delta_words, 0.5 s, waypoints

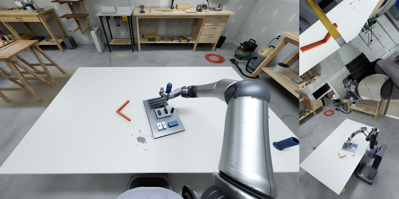R 79 453 460, -71 9 70, -68 19 -71, 0, tips 14 55 98, 17 60 104, 4 32 101, -10 44 100. Base. Head 0 50. Camera 1407, 0 76 65, 100 0 0

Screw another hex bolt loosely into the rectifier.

R right 1 down 4 tipaway 0t501511494i500494499m501497498r500501501 B500500500
